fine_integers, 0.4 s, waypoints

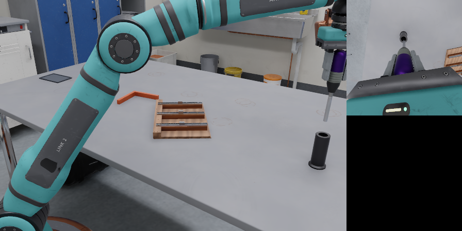R 833 -396 273, 0 2 -100, -84 53 1, 35. Base. Camera 40 -858 526, 49 77 -41, 84 -54 -1
83324,-39594,27291,-15127,27480,271,3527,0,0,0

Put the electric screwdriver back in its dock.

83431,-39744,26583,-15059,27502,178,0,0,4,0
